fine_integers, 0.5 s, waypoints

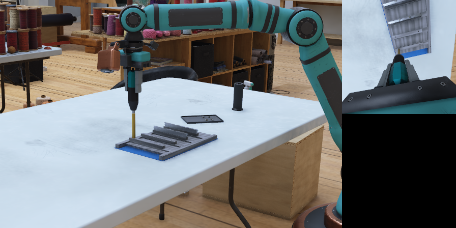R 694 539 195, -2 0 -100, -100 5 1, 33. Base. Camera -409 1958 572, 54 -80 -25, -83 -56 2
69396,53905,19454,21510,-22701,-111,3343,0,0,0

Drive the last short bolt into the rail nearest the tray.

69442,53926,19610,21508,-22701,-46,36,10,-11,-3
